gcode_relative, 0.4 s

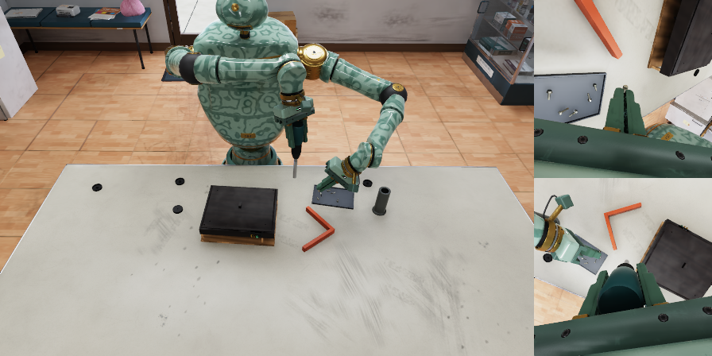R 495 174 307, 20 15 -97, 59 -81 0, 37. L 464 267 86, -11 -62 -77, -14 -76 63, 2. Base. Camera 1402 98 991, -74 -1 -68, -2 100 0

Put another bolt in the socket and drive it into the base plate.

T1 G91 G1 X0.4 Y-0.1 Z-1.0 A0.0 B0.0 C0.0 S0.1
T2 G91 G1 X7.3 Y-26.2 Z12.2 A-12.2 B-18.3 C-16.2 S0.4
